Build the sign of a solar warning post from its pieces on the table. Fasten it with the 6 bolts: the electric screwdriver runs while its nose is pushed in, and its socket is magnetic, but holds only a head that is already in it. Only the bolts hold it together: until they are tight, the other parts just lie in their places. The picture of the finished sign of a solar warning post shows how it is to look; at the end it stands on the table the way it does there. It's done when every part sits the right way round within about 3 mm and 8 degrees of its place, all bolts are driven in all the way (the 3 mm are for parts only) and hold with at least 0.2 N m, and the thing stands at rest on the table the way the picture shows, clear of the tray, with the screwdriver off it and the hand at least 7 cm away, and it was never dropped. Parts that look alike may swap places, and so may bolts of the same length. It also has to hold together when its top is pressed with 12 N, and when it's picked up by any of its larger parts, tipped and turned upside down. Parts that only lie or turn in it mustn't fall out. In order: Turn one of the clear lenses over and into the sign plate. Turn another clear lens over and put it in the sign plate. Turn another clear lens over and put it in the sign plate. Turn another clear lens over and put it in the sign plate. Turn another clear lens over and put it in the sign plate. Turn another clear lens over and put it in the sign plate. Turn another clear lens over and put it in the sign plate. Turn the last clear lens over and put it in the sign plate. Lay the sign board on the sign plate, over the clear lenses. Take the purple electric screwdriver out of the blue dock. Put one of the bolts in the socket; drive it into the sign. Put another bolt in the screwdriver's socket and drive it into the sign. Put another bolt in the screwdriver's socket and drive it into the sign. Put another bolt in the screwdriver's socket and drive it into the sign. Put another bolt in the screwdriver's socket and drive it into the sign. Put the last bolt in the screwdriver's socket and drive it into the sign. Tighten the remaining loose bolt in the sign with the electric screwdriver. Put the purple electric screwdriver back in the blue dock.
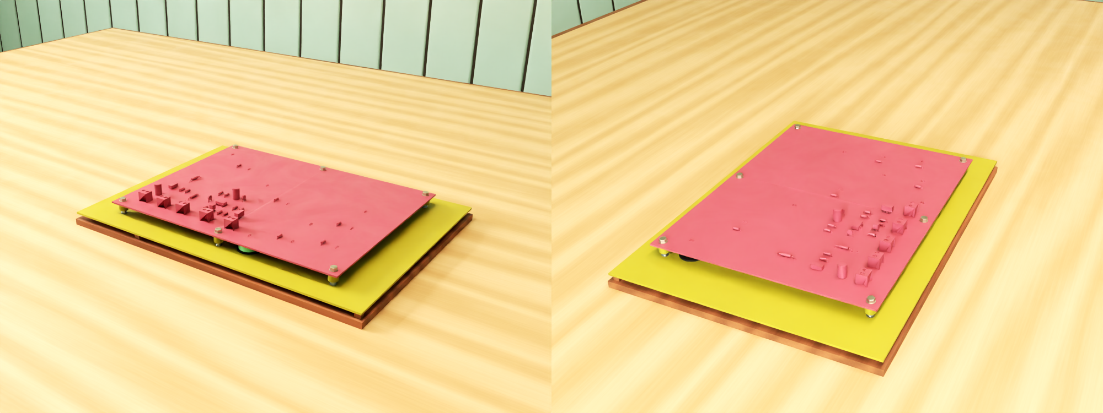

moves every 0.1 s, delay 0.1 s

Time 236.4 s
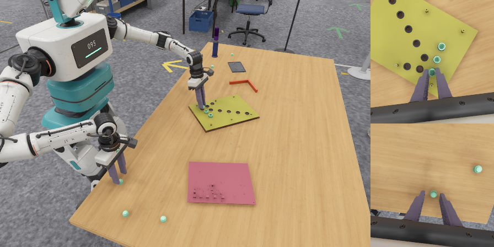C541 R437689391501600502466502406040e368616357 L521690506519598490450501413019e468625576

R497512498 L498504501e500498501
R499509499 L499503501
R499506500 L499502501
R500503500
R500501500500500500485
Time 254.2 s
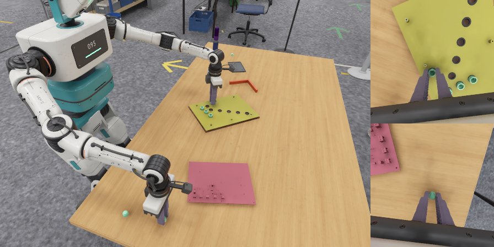C541 R481694351501600502466502406019e409615374 L535692518499600501518501402018e475621561

hold
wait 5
R500497500 L500501500500500501515
R500489500 L500501500500500501506
R501478502
R500469506502500499500 L500501501
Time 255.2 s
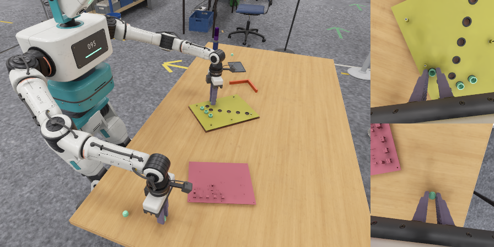C541 R481692351501600502466502406019e409614374 L535692518498600501518502402033e475621560

R499465512505500498500e491485489 L500496501
R498467522510500497500 L500485500
R497471530513500496500 L498473497498500500509
R497475534514500496500 L493463493495501500500
R497477536514500496500 L488459488491503501500
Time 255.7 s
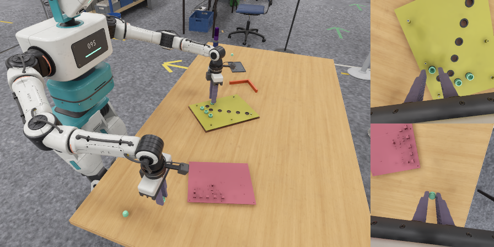C541 R480674361506599514466515407019e402609368 L535686517499600500518500402034e475619562

R497477536515500495500 L482466481487504502500
R497477536515500495500 L477473477484504502500
R497477536515500495500 L475475476483504502500e492502522
R498476536515500495500e487501494 L476475476483504502500
R497476535515500495500 L476475476482504502500
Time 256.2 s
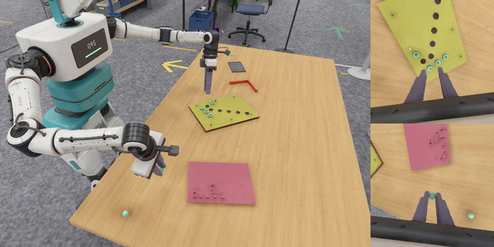C541 R479660383517589542470545416019e392610363 L523666505496596472511473404033e471618575

R497476535514499495500 L476474476482505502500
R497476536514499495500 L476474476483505503500
R497476535515500495500 L476475476483505503500
R497476534515500495500 L476475476482504502500
R497475535515500494500 L476474476482504502500
